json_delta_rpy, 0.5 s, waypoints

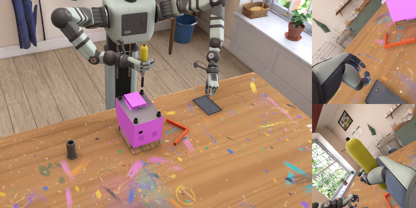R 503 -38 368, 2 100 4, 100 -2 0, 0, tips 12 48 97, 18 38 103, 4 32 100, -10 37 101. L 534 271 122, 6 -17 -98, -98 20 -10, 5, tips 14 -26 90, 15 -52 92, 6 -36 62, -8 -34 55. Base. Camera 1753 -579 1218, -71 32 -63, 37 93 7

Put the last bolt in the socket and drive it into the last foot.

{"right": {"position": {"x": -0.1, "y": 0.0, "z": 1.4}, "rotation": {"roll": -0.4, "pitch": -0.2, "yaw": 0.0}, "thumb": {"thumb_x": 6.9, "thumb_y": 14.1, "thumb_z": -8.1}, "index": {"index_x": -2.1, "index_y": -16.0, "index_z": -8.9}, "middle": {"middle_x": 0.4, "middle_y": -0.5, "middle_z": -0.5}, "ring": {"ring_x": 0.3, "ring_y": -2.6, "ring_z": -0.6}}, "left": {"position": {"x": 3.9, "y": 37.2, "z": -74.0}, "rotation": {"roll": 8.1, "pitch": -2.6, "yaw": -1.3}, "thumb": {"thumb_x": 0.0, "thumb_y": 0.1, "thumb_z": 0.0}, "index": {"index_x": -0.1, "index_y": -0.2, "index_z": 0.1}, "middle": {"middle_x": 0.0, "middle_y": 0.0, "middle_z": 0.2}, "ring": {"ring_x": 0.0, "ring_y": 0.0, "ring_z": 0.1}}, "base": {"forward": 0.0, "left": 0.3, "turn_left": 0.0}}
